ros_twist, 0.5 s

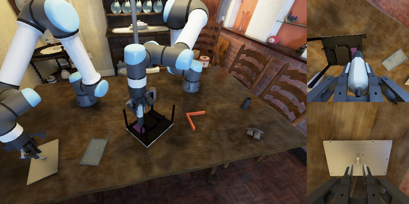R 514 -569 834, -1 7 -100, 97 25 1, 24. L 474 -58 983, 0 -1 -100, 50 -86 1, 32. Camera 957 -89 1446, -74 15 -66, 20 98 0

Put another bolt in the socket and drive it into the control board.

right_twist: {linear: {x: 0.000, y: 0.000, z: 0.000}, angular: {x: 0.00, y: 0.00, z: 0.00}}
right_gripper: {position: 0.024}
left_twist: {linear: {x: -0.002, y: 0.000, z: -0.006}, angular: {x: 0.00, y: 0.00, z: 0.00}}
left_gripper: {position: 0.023}
